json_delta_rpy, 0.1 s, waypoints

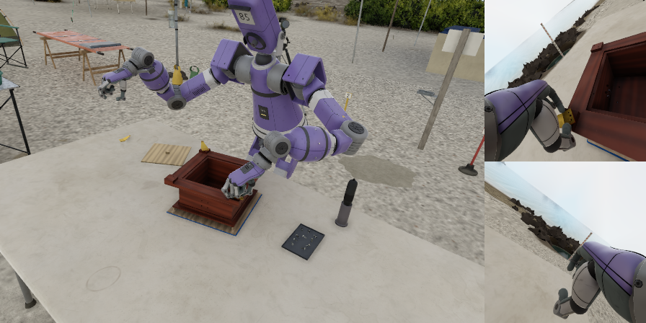R 579 -373 321, 34 -3 -94, 94 -9 34, 24, tips 17 20 106, 17 74 107, 6 43 74, -10 40 66. L 545 254 150, 4 -2 -100, -88 47 -5, 14, tips 17 -27 107, 18 -66 108, 6 -45 63, -10 -43 56. Base. Camera 1232 751 763, -71 -51 -49, -61 79 7

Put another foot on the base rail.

{"right": {"position": {"x": -0.4, "y": -0.3, "z": -0.6}, "rotation": {"roll": 0.0, "pitch": -0.1, "yaw": -0.5}, "grip": 0.26, "thumb": {"thumb_x": -0.1, "thumb_y": 0.0, "thumb_z": -0.1}, "index": {"index_x": 0.0, "index_y": -0.1, "index_z": 0.0}, "middle": {"middle_x": 0.0, "middle_y": 0.0, "middle_z": 0.1}, "ring": {"ring_x": 0.0, "ring_y": -0.4, "ring_z": -0.1}}, "left": {"position": {"x": 0.0, "y": 0.0, "z": -3.0}, "grip": 0.00, "thumb": {"thumb_x": -0.3, "thumb_y": -4.6, "thumb_z": -2.7}, "index": {"index_x": 1.6, "index_y": 8.9, "index_z": -4.0}, "middle": {"middle_x": 0.0, "middle_y": 0.8, "middle_z": 0.6}, "ring": {"ring_x": 0.0, "ring_y": 0.5, "ring_z": 0.1}}, "base": {"forward": 0.1, "left": 0.4, "turn_left": 0.0}}
